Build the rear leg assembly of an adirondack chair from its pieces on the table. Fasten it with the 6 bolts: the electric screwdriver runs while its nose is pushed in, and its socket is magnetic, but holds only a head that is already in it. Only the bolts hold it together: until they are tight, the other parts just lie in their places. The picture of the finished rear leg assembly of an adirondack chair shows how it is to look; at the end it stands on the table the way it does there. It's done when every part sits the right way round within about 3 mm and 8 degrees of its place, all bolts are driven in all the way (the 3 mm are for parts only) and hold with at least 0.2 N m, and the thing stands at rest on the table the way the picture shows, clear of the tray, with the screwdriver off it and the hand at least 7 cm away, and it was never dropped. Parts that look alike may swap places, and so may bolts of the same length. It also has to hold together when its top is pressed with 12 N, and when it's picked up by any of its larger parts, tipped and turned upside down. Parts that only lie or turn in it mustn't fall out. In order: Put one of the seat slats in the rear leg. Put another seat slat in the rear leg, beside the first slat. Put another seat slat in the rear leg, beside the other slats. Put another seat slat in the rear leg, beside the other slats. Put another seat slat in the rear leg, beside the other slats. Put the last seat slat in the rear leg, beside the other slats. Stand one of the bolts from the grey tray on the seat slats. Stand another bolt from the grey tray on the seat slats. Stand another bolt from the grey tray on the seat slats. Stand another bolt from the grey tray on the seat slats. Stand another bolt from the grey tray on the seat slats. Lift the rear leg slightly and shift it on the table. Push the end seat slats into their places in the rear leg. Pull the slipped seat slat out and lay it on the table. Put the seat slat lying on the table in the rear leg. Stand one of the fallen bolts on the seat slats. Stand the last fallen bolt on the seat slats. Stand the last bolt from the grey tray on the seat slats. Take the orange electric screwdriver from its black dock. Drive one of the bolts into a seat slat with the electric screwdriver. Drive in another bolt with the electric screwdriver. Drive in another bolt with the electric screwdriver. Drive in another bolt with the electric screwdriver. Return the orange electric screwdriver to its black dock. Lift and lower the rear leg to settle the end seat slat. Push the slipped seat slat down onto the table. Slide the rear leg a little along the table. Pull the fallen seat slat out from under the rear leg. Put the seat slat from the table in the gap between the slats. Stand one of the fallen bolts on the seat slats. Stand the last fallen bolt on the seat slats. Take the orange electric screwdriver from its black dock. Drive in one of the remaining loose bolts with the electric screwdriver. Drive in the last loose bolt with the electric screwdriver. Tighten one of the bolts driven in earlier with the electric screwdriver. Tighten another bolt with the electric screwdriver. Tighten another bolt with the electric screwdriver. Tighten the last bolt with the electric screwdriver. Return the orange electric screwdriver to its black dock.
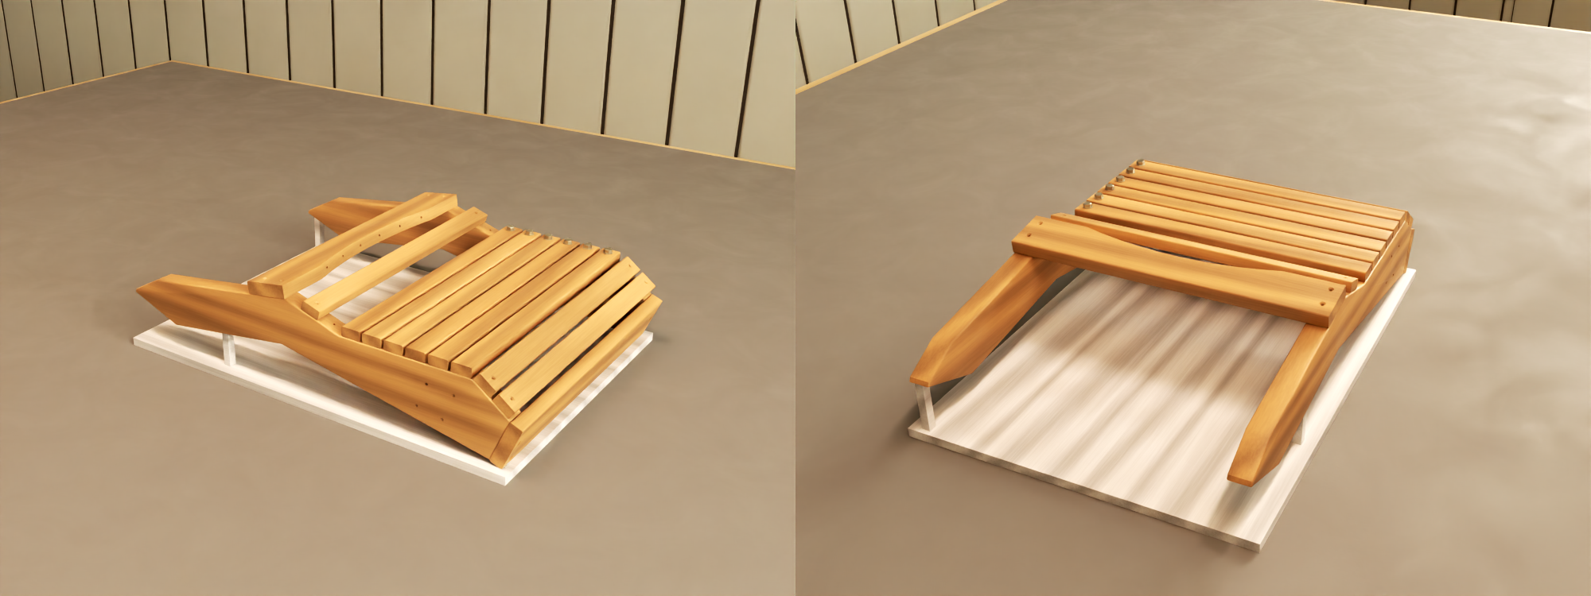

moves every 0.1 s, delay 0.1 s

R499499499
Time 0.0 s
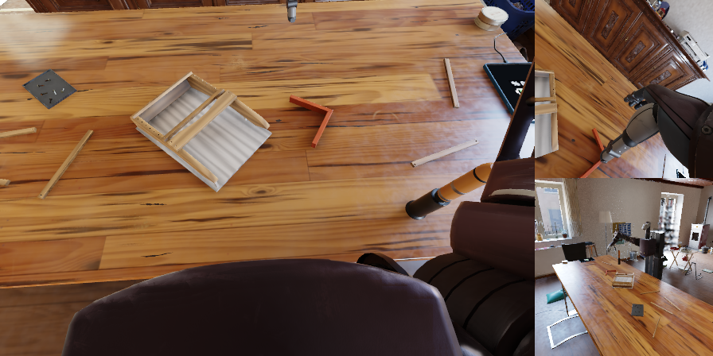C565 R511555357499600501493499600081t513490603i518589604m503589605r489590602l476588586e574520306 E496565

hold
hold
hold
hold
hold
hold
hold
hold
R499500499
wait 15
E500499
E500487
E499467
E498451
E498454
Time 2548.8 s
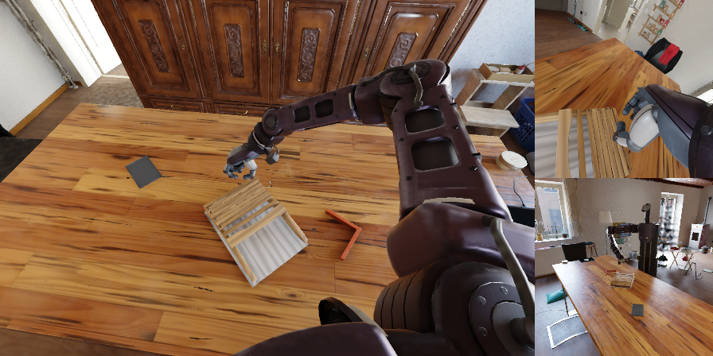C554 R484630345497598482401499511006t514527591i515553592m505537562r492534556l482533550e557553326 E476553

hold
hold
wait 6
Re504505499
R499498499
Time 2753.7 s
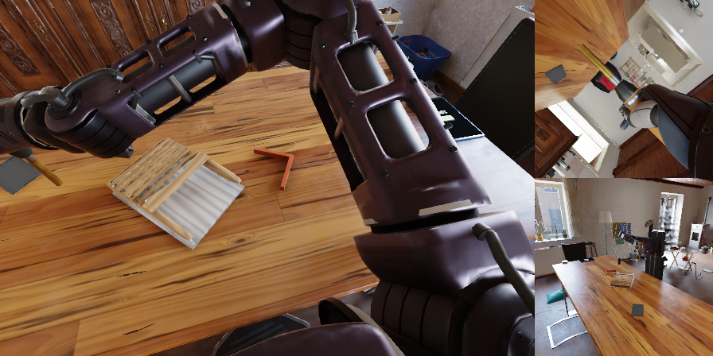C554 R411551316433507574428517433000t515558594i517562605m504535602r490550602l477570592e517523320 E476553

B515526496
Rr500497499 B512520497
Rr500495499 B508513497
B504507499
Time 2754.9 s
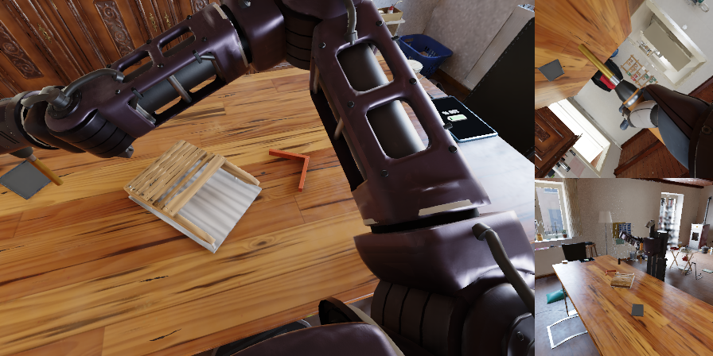C554 R410551316433507574428517433000t515558594i518562605m504535602r490549601l477570592e515523320 E476553

Rr500504501
hold
Rr500501500
Rr500497499
Rr500495499
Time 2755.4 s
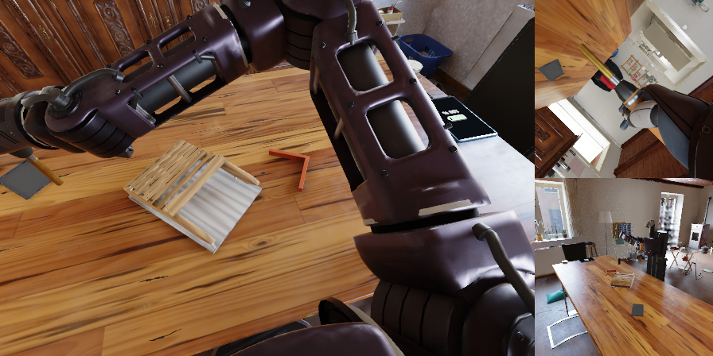C554 R410551316433507574428517433000t516558594i518562605m504535602r490552602l477570592e515523320 E476553

Rr500497499
Rr500501500
Rr500505501
Rr500503501
Rr500499500
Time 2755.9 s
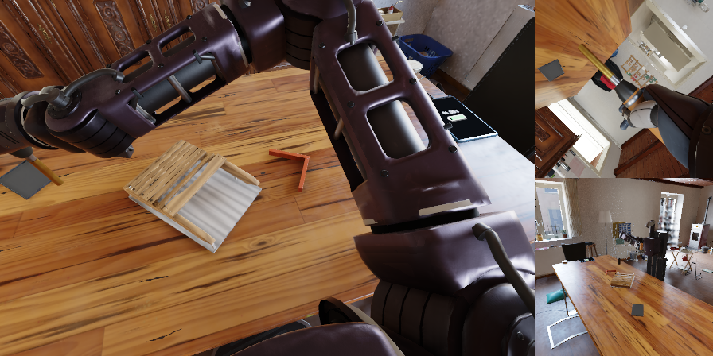C554 R410551316433507574428517433000t516558594i518562605m504535602r490550601l477570592e515523320 E476553

Rr500496499
Rr500497499
Rr500501500
Rr500503501
hold
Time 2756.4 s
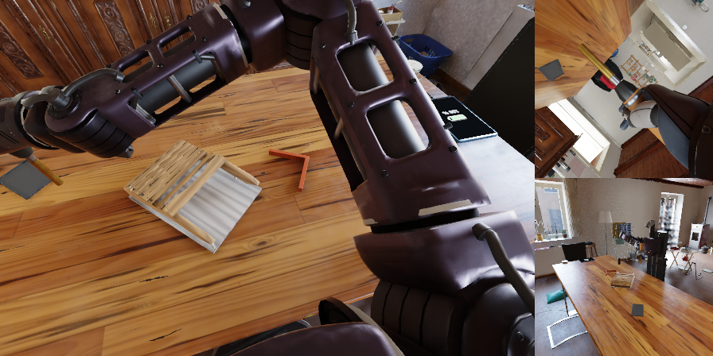C554 R410551316433507574428517433000t516558594i518562605m504535602r490549601l477570592e515523320 E476553

Rr500499500
Rm500496497
Ri499489498
Rr500501500
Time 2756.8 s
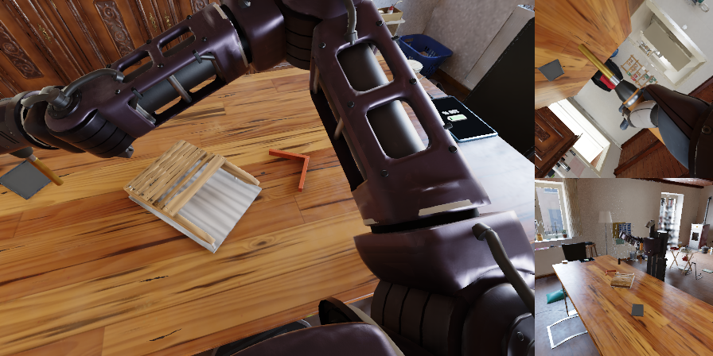C554 R410551316433507574428517433000t516558594i518561605m504535601r490549601l477570592e515523320 E476553

Rm500496498r500502501
Rt501518486
Rm500497499
hold
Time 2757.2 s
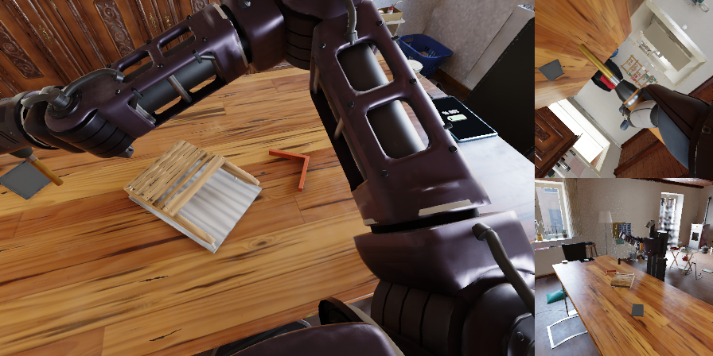C554 R410551316433507574428517433000t515558594i517562605m504535601r490551602l477570592e515523320 E476553

Rr500501500
Rt503518485
hold
Rr500498499
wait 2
R501500499
R501502502
R503507508500502499500
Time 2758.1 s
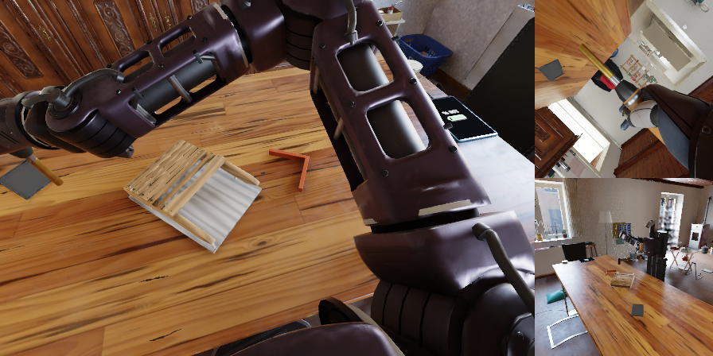C554 R411551316433507574428517433000t515558594i517562605m503535601r490550601l477570592e515523320 E476553

R504513514499504499500
R507520521499505498500
R509524526499506498500
R510526530500507498500
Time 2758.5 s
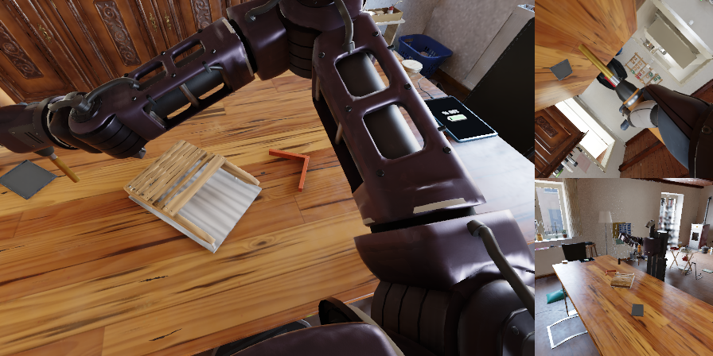C554 R413557323437508577425518437000t515558594i517562605m503535601r490550601l477570592e516527322 E476553

R510527531499507498500
R509528531499507498500
R509529531499507497500
R509528530499507497500e504517504
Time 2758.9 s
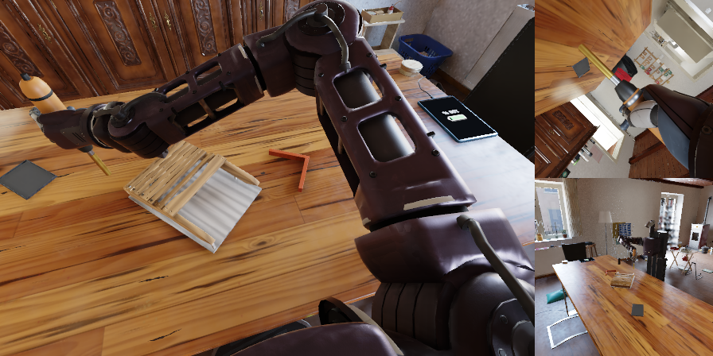C554 R417568336445510583419519444000t515558594i517562605m503535601r490550601l477570592e519535325 E476553

R509526528499506498500
R509526524500505498500
R507527519500504499500m501498499e502519503
R504526511500503499500
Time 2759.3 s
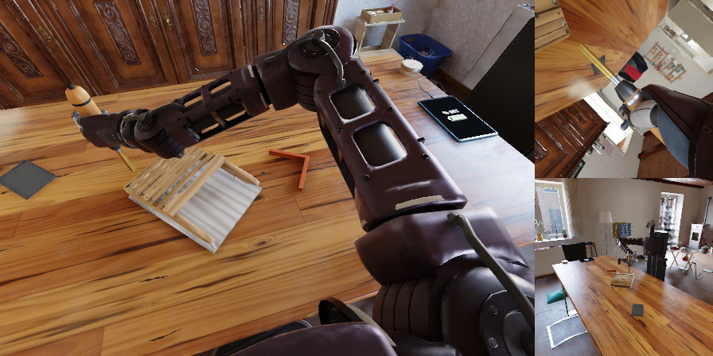C554 R420579347452512587416522450000t515558594i517562605m503535601r490550601l477570592e521543326 E476553

R502524504
R500523500t502518485m500496498
R500521499
R499516499
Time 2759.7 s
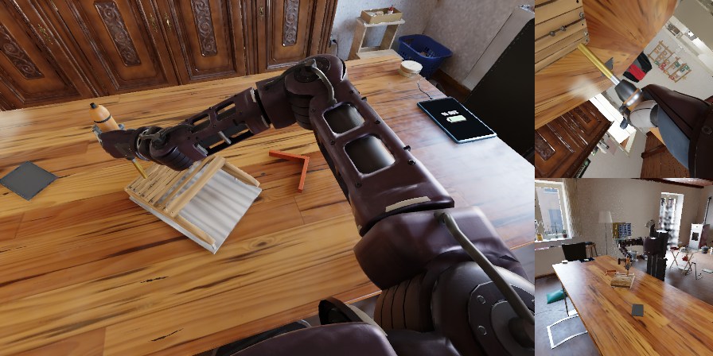C554 R421590349453512588415522452000t516558594i517562605m504536602r490550601l477570592e521552327 E476553

R499511498m501497499
R499505498
R499502498
Rm500496498
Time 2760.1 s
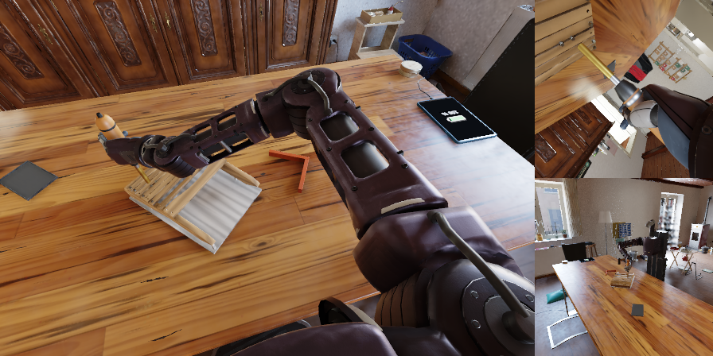C554 R421595349453512588415522452000t516558594i517562605m504536602r490550601l477570592e520556326 E476553

R500500499499500500500
hold
R500499499
Ri500489498
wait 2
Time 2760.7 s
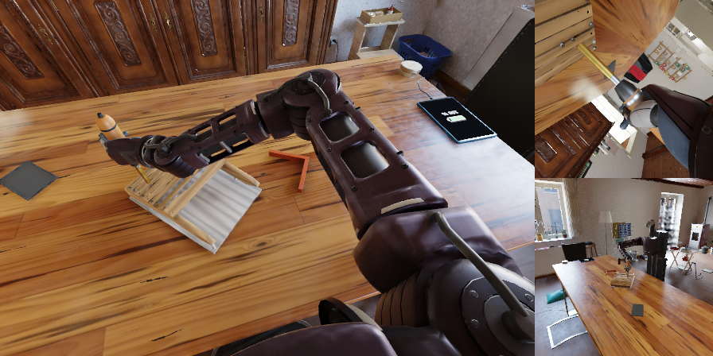C554 R421595350453513588415521452000t516558594i517562605m504536602r490550601l477570592e520557326 E476553

hold
hold
hold
hold
hold
hold
hold
Rm500496497
hold
Rm500496498
Rm500497499
hold
Rm500496498
hold
hold
hold
Rt502518484
hold
hold
Rt502518485
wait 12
Rm500497499
hold
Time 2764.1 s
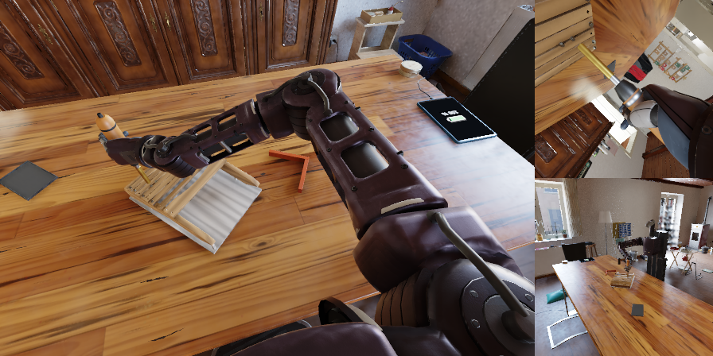C554 R421595350453513588415521452000t515558594i517562605m504535602r490550601l477570592e520557326 E476553

hold
Rm501497498
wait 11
Rm501498499
hold
hold
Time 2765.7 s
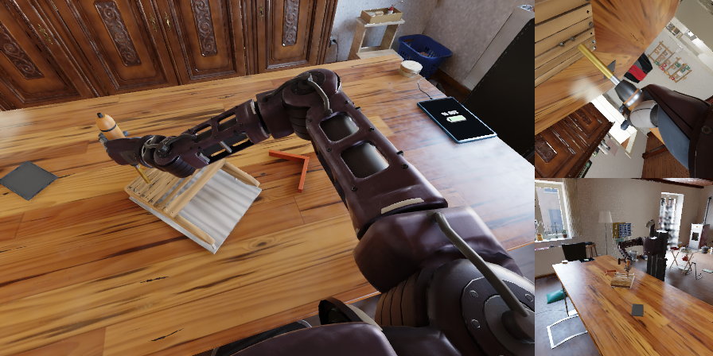C554 R421595350453513588415521452000t515558594i517562605m504535602r490550601l477570592e520557326 E476553

Rm500496498
hold
hold
Rm501498499
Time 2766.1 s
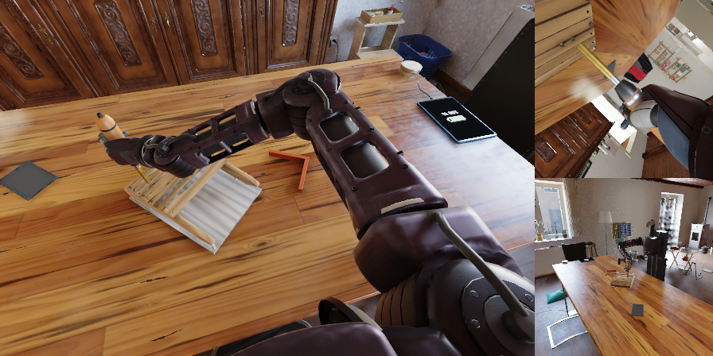C554 R421595350453513588415521452000t515558594i517562605m503535601r490550601l477570592e520557326 E476553

hold
hold
Rt503518484m500496498
hold
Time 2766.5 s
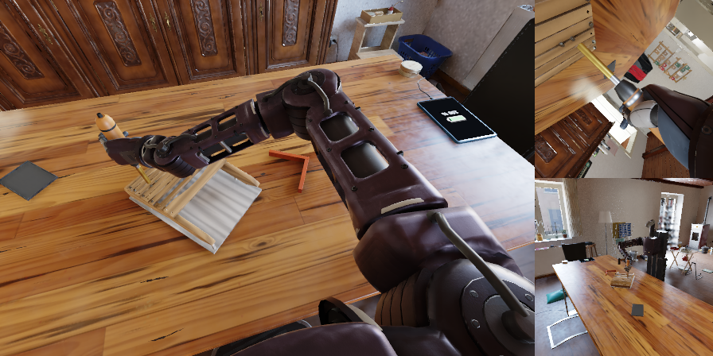C554 R421595350453513588415521452000t516558594i517562605m505536602r490550601l477570592e520557326 E476553

hold
Rt502518485m500497499
hold
hold
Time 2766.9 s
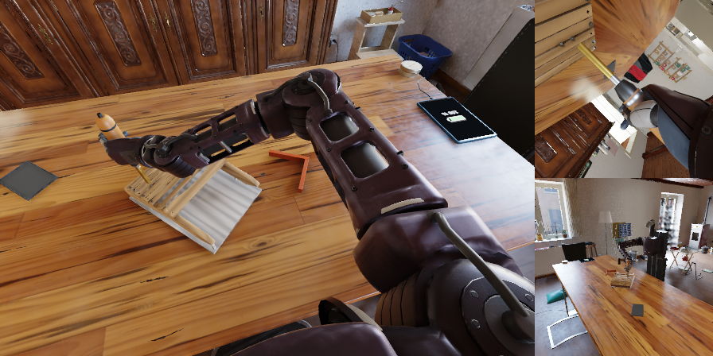C554 R421595350453513588415521452000t516559594i518562605m504535602r490550601l477570592e520557326 E476553

R502502498500500501500
R503505498500500502500
R503505498
hold
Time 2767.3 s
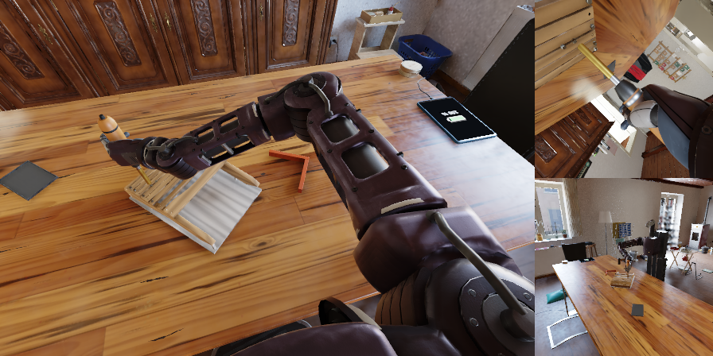C554 R422596349453512588415520452000t515558594i517562605m503536602r490550601l477570592e521559327 E476553

hold
Rm501496498
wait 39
Rm501496497
hold
hold
Rm501498499
hold
hold
hold
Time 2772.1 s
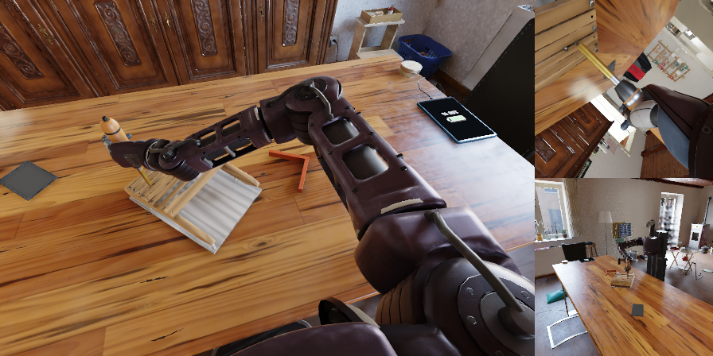C554 R422597349453511588415520452000t515558594i517562605m504535601r490550601l477570592e522560326 E476553

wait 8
Rm501498500
Rt503519484
hold
Rm499496498
Rt501518484
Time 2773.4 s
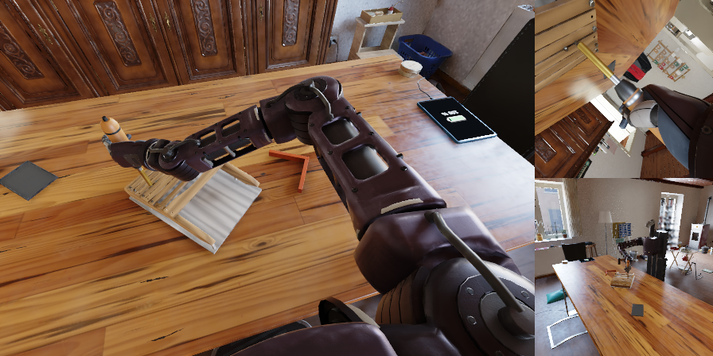C554 R422597349453511588415520452000t517558594i518562605m505536603r490550601l477570592e522560326 E476553

hold
hold
Rt501518485
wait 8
Rm499495497
hold
hold
Rm500496498
hold
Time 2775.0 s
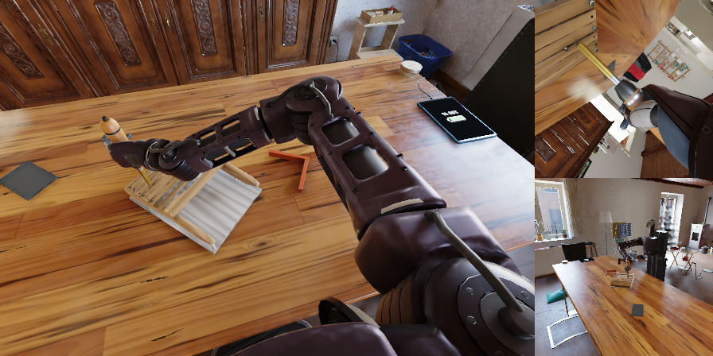C554 R422597349453511588415520452000t516558594i518562605m504535601r490550601l477570592e522560326 E476553

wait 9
Rm500497499
hold
hold
Rm499496498
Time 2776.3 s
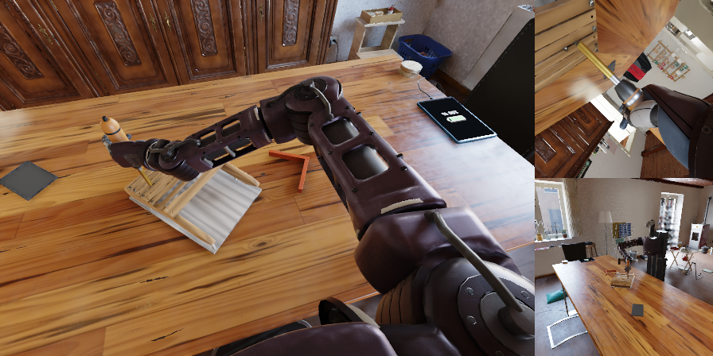C554 R422597349453511588415520452000t517558594i518562605m505536602r490550601l477570592e522560326 E476553

hold
Rt501518484
hold
hold
Rt500518485m499496497
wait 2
Rm500497499
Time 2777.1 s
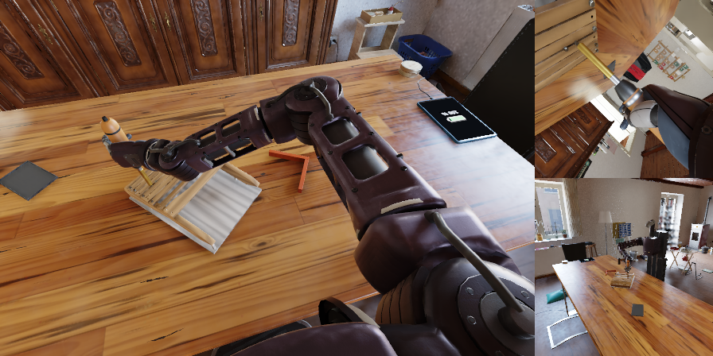C554 R422597349453511588415520452000t516559594i518562605m504535601r490550601l477570592e522560326 E476553

hold
hold
hold
hold
hold
hold
hold
hold
hold
hold
hold
hold
hold
hold
hold
Rt503518485
hold
hold
hold
hold
hold
hold
hold
hold
hold
hold
hold
hold
hold
hold
hold
hold
hold
hold
hold
hold
hold
hold
hold
hold
hold
hold
hold
hold
hold
hold
hold
hold
hold
hold
hold
hold
hold
hold
Rt502518484
hold
hold
Rt502518485
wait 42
Rt503518485
hold
hold
hold
hold
hold
hold
hold
hold
hold
hold
hold
hold
hold
hold
hold
hold
hold
hold
hold
hold
hold
hold
hold
hold
hold
hold
hold
hold
hold
hold
hold
hold
hold
hold
hold
Rm501496498
hold
hold
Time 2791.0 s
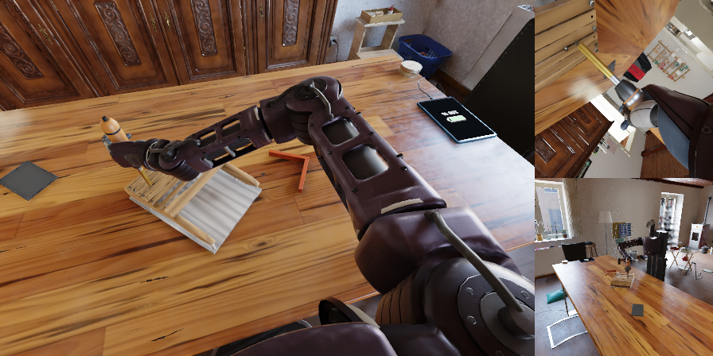C554 R422597349453511588415520452000t516559594i517562605m503535602r490550601l477570592e522560326 E476553

hold
Rt502518484
hold
hold
Rt503518485
hold
hold
hold
hold
Rm501497498
hold
hold
hold
Rm501498499
hold
hold
hold
hold
hold
hold
hold
Rt502518484
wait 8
Ri499488498
hold
Rt503518485m501498500
hold
hold
hold
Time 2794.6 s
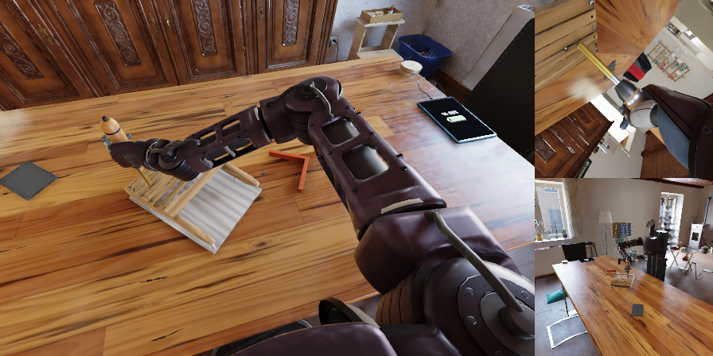C554 R422597349453511588415520452000t516559594i517562605m505536602r490550601l477570592e522560326 E476553

Rm499497498
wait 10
Ri500488498
Rt501518485
hold
hold
hold
hold
hold
hold
hold
hold
hold
Rm500497498
hold
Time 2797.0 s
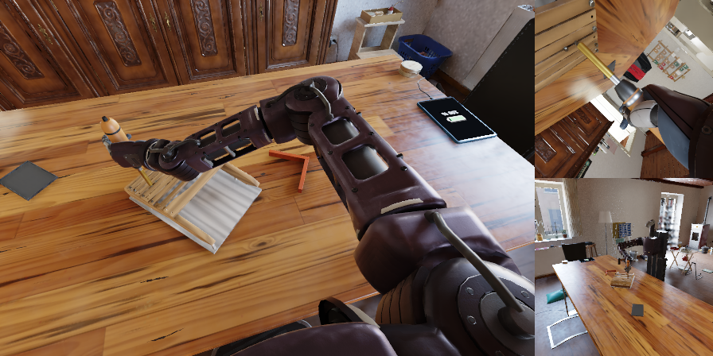C554 R422597349453511588415520452000t516559594i517562605m505536602r490550601l477570592e522560326 E476553

hold
Rm499497499
hold
hold
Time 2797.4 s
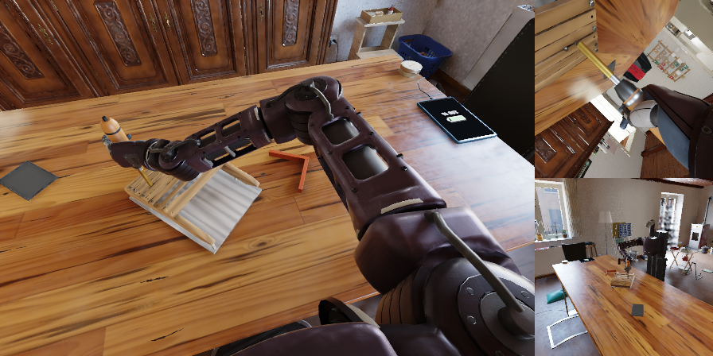C554 R422597349453511588415520452000t516559594i517562605m505536602r490550601l477570592e522560326 E476553

hold
hold
hold
hold
hold
hold
hold
hold
hold
hold
hold
hold
hold
hold
hold
Rt502518485
hold
hold
hold
hold
hold
hold
hold
hold
hold
hold
hold
hold
hold
hold
hold
hold
hold
hold
hold
hold
hold
hold
hold
Ri500488498
hold
hold
hold
hold
hold
hold
hold
hold
hold
hold
hold
Rt503518485
hold
hold
hold
hold
hold
Rt502518485
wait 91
Ri500488497
hold
hold
Ri500489498
hold
hold
Rt502517485
hold
hold
Rt502517486
hold
hold
hold
hold
hold
hold
hold
hold
hold
hold
hold
hold
hold
hold
hold
hold
hold
hold
hold
hold
hold
hold
hold
hold
hold
hold
hold
hold
hold
hold
hold
hold
hold
hold
hold
hold
hold
hold
hold
hold
Rm500496498
hold
hold
Rt503517486m500497499
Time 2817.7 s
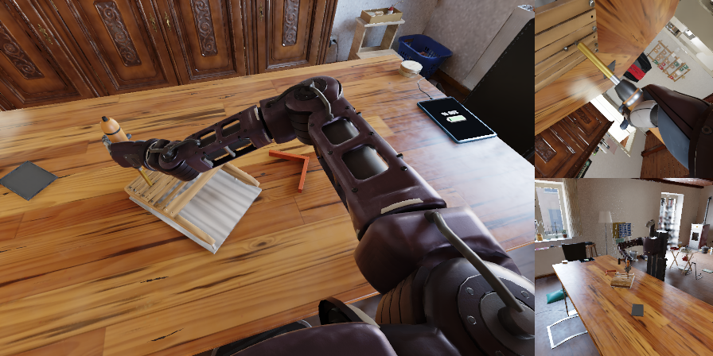C554 R422597349453511588415520452000t516559594i518562605m504535602r490550601l477570592e522560326 E476553

Rm500498499
hold
hold
hold
hold
Rt502517486
hold
hold
hold
hold
hold
Ri499488498
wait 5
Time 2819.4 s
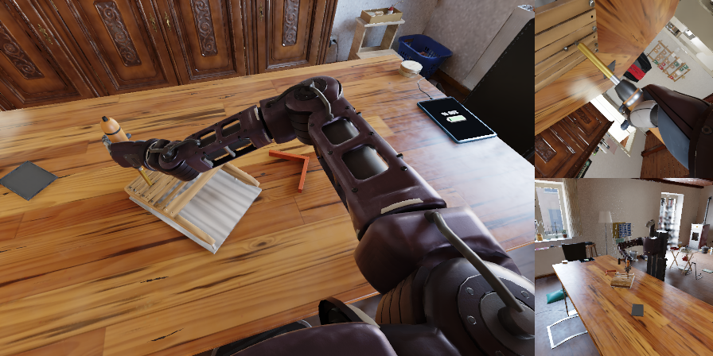C554 R422597349453511588415520452000t516559594i518562605m503535602r490550601l477570592e522560326 E476553

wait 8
Rm501497499
hold
Rm501497498
hold
hold
hold
hold
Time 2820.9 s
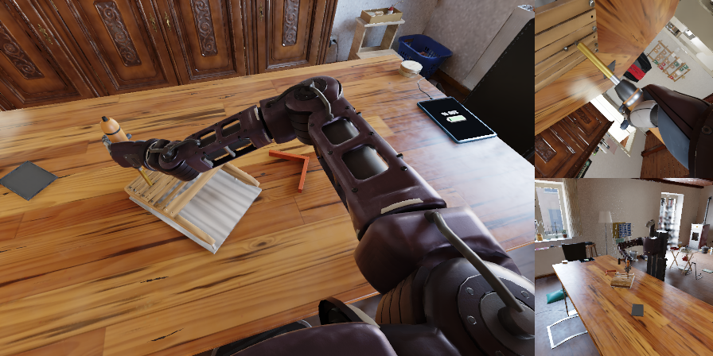C554 R422597349453511588415520452000t516559594i518562605m504535601r490550601l477570592e522560326 E476553

hold
hold
hold
hold
Rm500498499
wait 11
Rt502517485
hold
hold
Rt502517486
hold
hold
hold
hold
hold
hold
Ri499488497
hold
hold
hold
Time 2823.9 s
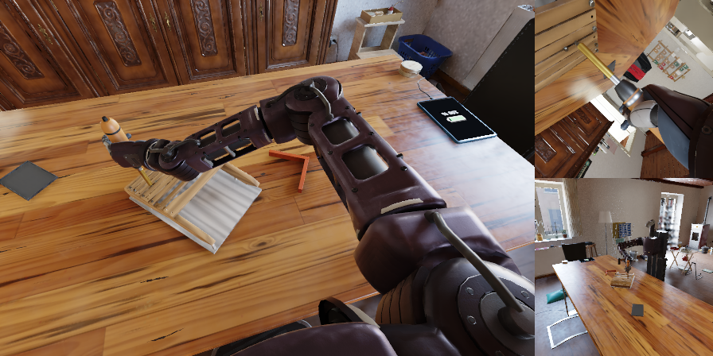C554 R422597349453511588415520452000t515559594i517562605m503535601r490550601l477570592e522560326 E476553

hold
Ri500488498
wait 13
R499499499m501498500
R498500500
R498500500
hold
hold
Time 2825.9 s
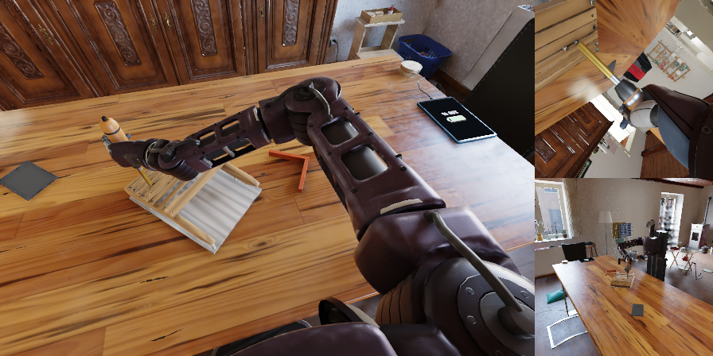C554 R421597350453511588415520452000t516559594i517562605m505536603r490550601l477570592e521560326 E476553

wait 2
Rm499496498
hold
Rm500496497
Rm501496497
hold
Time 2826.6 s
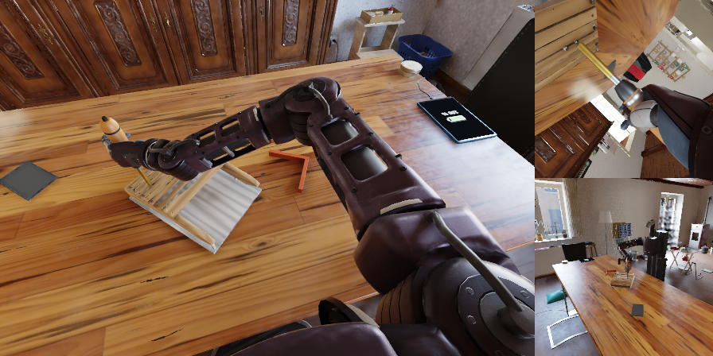C554 R421597350453511588415520452000t515559594i517562605m503536602r490550601l477570592e521560326 E476553

Rm501498499
Rm500499500
hold
hold
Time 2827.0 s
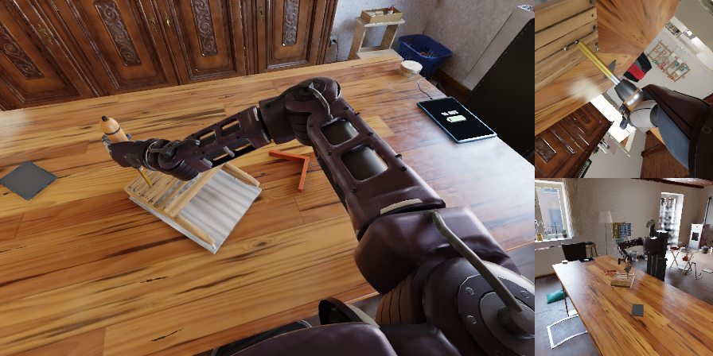C554 R421597350453511588415520452000t517559594i518562605m505536602r490550601l477570592e521560326 E476553

Rm500497499
Rm500496498
hold
Rm499497499
